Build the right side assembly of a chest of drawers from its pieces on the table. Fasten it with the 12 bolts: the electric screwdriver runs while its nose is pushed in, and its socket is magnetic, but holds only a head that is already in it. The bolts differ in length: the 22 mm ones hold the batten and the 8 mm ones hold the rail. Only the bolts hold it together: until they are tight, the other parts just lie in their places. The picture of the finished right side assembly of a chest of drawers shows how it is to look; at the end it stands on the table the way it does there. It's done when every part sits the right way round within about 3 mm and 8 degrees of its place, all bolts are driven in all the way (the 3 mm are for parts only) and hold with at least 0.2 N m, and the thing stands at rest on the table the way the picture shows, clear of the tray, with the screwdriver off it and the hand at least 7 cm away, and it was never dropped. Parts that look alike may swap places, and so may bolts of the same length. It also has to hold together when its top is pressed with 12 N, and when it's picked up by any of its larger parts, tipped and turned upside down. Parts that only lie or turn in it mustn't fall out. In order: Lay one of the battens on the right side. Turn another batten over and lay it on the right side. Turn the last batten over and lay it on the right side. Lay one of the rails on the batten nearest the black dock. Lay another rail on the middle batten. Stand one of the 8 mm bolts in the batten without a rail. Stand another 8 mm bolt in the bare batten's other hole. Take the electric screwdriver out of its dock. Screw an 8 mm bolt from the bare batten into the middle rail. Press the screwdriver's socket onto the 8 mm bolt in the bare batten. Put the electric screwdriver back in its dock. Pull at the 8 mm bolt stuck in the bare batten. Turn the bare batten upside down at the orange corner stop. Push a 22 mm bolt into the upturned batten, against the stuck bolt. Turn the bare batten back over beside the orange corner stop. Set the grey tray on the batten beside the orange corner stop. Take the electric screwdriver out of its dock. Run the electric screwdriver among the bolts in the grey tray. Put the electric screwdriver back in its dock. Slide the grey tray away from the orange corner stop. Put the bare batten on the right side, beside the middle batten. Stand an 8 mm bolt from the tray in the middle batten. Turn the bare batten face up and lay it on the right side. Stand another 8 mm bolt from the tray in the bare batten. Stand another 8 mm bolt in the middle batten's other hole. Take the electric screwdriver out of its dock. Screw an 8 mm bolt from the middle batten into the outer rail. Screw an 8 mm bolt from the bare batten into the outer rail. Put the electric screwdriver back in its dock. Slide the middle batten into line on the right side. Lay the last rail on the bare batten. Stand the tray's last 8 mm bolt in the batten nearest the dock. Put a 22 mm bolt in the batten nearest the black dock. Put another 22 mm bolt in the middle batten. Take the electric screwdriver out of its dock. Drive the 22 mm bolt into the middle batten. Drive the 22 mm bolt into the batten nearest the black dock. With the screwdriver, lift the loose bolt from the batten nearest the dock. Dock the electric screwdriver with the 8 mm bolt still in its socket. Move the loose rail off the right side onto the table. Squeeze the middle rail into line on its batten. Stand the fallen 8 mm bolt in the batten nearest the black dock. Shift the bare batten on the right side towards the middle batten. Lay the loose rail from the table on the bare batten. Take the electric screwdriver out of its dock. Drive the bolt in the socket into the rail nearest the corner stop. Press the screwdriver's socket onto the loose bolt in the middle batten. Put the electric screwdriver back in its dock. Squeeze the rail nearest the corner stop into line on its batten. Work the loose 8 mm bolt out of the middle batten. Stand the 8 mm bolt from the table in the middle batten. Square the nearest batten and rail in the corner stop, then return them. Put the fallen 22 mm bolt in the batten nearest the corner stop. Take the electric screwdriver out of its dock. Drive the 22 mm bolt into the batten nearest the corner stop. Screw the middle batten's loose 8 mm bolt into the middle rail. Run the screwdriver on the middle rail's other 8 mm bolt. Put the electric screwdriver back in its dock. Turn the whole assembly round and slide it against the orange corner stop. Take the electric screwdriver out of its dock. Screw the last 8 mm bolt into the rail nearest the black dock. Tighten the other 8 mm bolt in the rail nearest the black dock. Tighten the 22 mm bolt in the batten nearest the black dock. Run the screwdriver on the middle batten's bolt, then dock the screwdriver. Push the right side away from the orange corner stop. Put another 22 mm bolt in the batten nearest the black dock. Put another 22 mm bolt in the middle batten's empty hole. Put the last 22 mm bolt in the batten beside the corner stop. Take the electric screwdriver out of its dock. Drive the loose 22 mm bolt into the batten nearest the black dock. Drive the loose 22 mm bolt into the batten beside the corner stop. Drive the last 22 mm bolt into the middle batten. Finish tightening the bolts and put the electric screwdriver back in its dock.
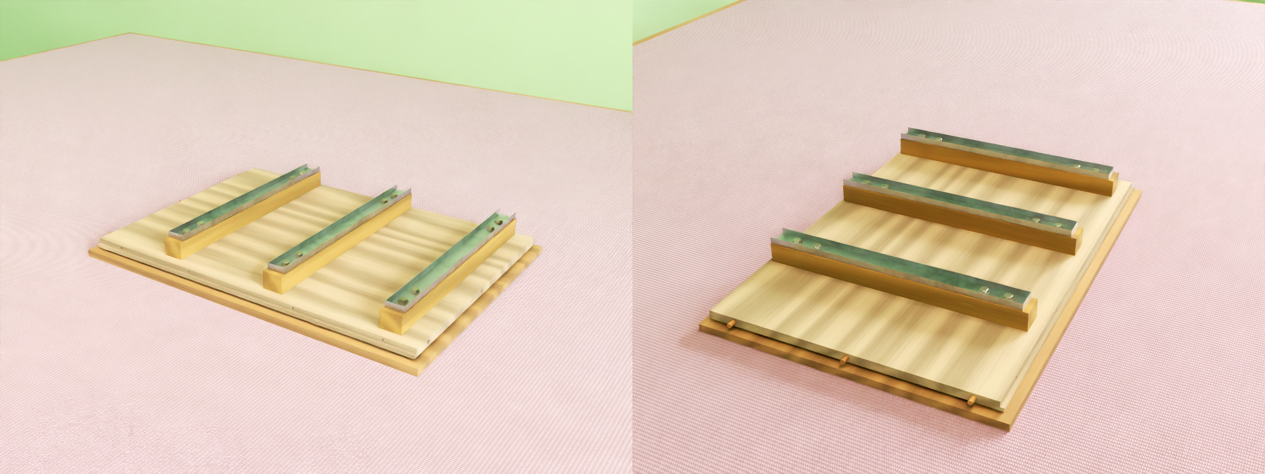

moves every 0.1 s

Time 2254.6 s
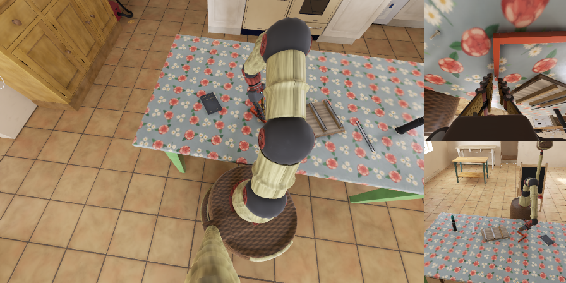C566 R574704381543578455573500568012e543569344

R499502500478501479500
R498503500479500479500
R498504499480500482500
R499503499483500485500
